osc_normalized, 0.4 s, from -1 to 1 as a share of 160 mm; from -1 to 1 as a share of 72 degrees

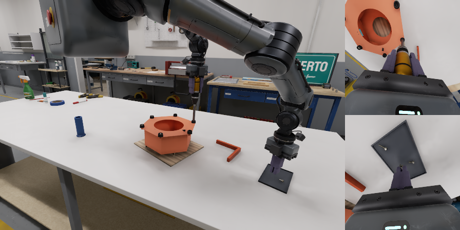R 502 -464 801, -5 1 -100, -16 -99 0, 3. L 461 -61 1048, 0 0 -100, 97 -25 0, 35. Base. Camera -178 -644 1221, 61 72 -33, 77 -64 2

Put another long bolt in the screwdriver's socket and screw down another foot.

[0.002, 0.015, 0.007, 0.007, 0.002, 0.007, 1.00, 0.002, 0.000, 0.015, 0.000, 0.000, 0.000, 1.00, 0.000, 0.000, 0.000]
